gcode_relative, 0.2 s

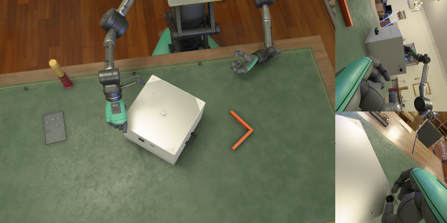R 700 -411 193, 1 0 -100, 100 0 1, 11, tips 17 29 106, 17 65 108, 7 43 73, -10 40 65, -21 39 59. L 443 95 127, -29 -86 43, -88 41 22, 12, tips 17 -28 106, 17 -67 108, 6 -43 74, -10 -40 66, -21 -39 60. Base. Camera 1100 -295 1296, -36 5 -93, 14 99 0

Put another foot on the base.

T1 G91 G1 X-0.7 Y0.0 Z8.5 A0.0 B0.0 C0.0 S10.5
T2 G91 G1 X0.0 Y0.0 Z0.0 A0.0 B0.0 C0.0 S12.4
